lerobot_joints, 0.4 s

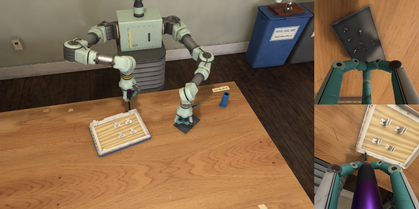R joints 106 33 -104 110 -111 99 -50, 462 -139 168, 1 -3 -100, 7 -100 3, 24, tips 0 -22 144, 17 9 144, -17 9 144. L joints 81 23 -90 68 -127 101 56, 607 162 38, 0 0 -100, 73 68 0, 0, tips 0 8 132, 6 -4 132, -6 -4 132. Torso joints 297. Base. Camera 1464 -190 1165, -67 15 -73, 20 98 2
{"right_j1.pos": 106.0, "right_j2.pos": 32.6, "right_j3.pos": -103.6, "right_j4.pos": 109.9, "right_j5.pos": -110.6, "right_j6.pos": 99.3, "right_j7.pos": -49.7, "right_grip.pos": 17, "right_thumb_x.pos": 0.0, "right_thumb_y.pos": -21.8, "right_thumb_z.pos": 144.4, "right_index_x.pos": 17.0, "right_index_y.pos": 8.7, "right_index_z.pos": 144.4, "right_middle_x.pos": -17.1, "right_middle_y.pos": 8.7, "right_middle_z.pos": 144.3, "left_j1.pos": 81.4, "left_j2.pos": 23.5, "left_j3.pos": -89.8, "left_j4.pos": 67.6, "left_j5.pos": -127.5, "left_j6.pos": 100.9, "left_j7.pos": 56.2, "left_grip.pos": 0, "left_thumb_x.pos": 0.0, "left_thumb_y.pos": 7.7, "left_thumb_z.pos": 132.2, "left_index_x.pos": 6.4, "left_index_y.pos": -4.2, "left_index_z.pos": 132.2, "left_middle_x.pos": -6.2, "left_middle_y.pos": -3.7, "left_middle_z.pos": 131.7, "t1.pos": 296.8, "forward.pos": 0.0, "left.pos": 0.0, "turn_left.pos": 0.0}

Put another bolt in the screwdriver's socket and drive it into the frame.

{"right_j1.pos": 108.8, "right_j2.pos": 32.6, "right_j3.pos": -102.7, "right_j4.pos": 109.3, "right_j5.pos": -108.6, "right_j6.pos": 101.5, "right_j7.pos": -51.4, "right_grip.pos": 6, "right_thumb_x.pos": 2.0, "right_thumb_y.pos": 3.5, "right_thumb_z.pos": 129.4, "right_index_x.pos": -14.9, "right_index_y.pos": -11.3, "right_index_z.pos": 117.4, "right_middle_x.pos": 6.1, "right_middle_y.pos": -6.9, "right_middle_z.pos": 127.3, "left_j1.pos": 85.4, "left_j2.pos": 24.4, "left_j3.pos": -89.8, "left_j4.pos": 69.6, "left_j5.pos": -125.8, "left_j6.pos": 104.2, "left_j7.pos": 54.4, "left_grip.pos": 0, "left_thumb_x.pos": 0.0, "left_thumb_y.pos": 5.6, "left_thumb_z.pos": 130.4, "left_index_x.pos": 2.3, "left_index_y.pos": -1.5, "left_index_z.pos": 129.1, "left_middle_x.pos": -3.3, "left_middle_y.pos": -1.7, "left_middle_z.pos": 129.6, "t1.pos": 296.9, "forward.pos": 0.0, "left.pos": -0.1, "turn_left.pos": 0.0}
